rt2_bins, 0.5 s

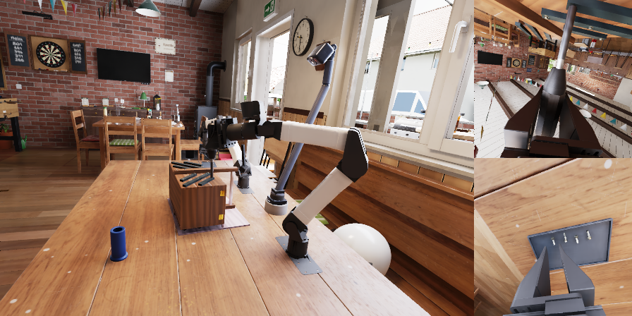R 156 -752 30, 1 -3 -100, 9 100 -3, 22. L 315 54 299, 70 -68 -21, 69 72 -2, 34. Camera 474 923 483, -28 -93 -24, -96 27 7

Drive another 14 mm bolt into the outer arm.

0 128 127 126 127 128 128 180 128 128 128 128 128 128 178
